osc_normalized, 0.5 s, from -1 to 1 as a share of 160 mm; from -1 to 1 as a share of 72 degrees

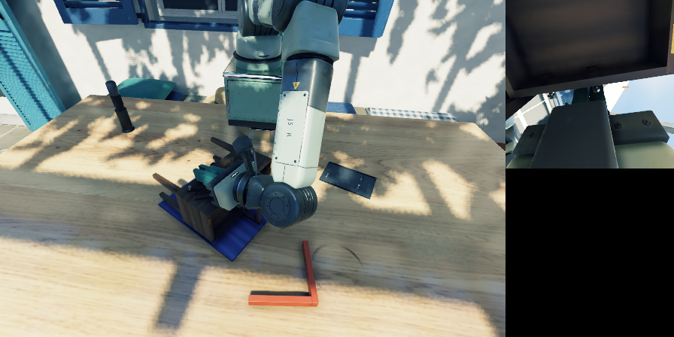R 445 -99 144, -48 -84 -25, 87 -49 -1, 6. Camera 816 61 502, -74 -9 -66, -14 99 1

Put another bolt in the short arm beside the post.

[-0.003, 0.000, -0.020, 0.000, 0.000, 0.000, 1.00]
